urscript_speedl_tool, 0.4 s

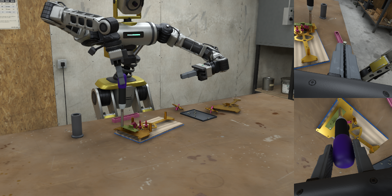R -100 232 1155, 20 98 1, -15 2 99, 33. L 170 265 1409, -93 21 -31, -31 0 95, 2. Base. Camera 450, 0 25 97, 100 1 0

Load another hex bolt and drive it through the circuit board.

speedl(in_tool([0.000, 0.000, 0.001, 0.00, 0.00, 0.00]), a=5) # right
rq_move(199) # right
speedl(in_tool([0.000, 0.000, 0.000, 0.00, 0.00, 0.00]), a=5) # left
rq_move(247) # left
set_base([0.000, 0.000, 0.000])
